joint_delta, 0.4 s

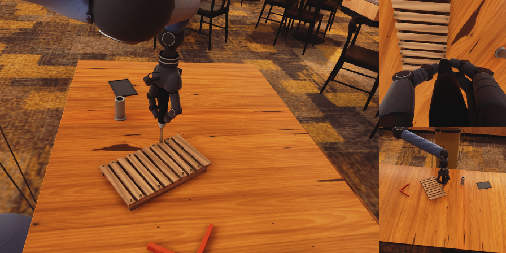R joints 76 19 -99 91 -79 -14 43, 712 5 151, -2 -2 -100, -49 87 -1, 16, tips 0 -18 174, 15 23 177, -15 17 176. Torso joints 905. Base. Camera 591 -812 708, 20 79 -58, 98 -18 10

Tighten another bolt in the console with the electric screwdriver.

R539547429611607433546485t500517493i500482494m500488495 T498 B500500499
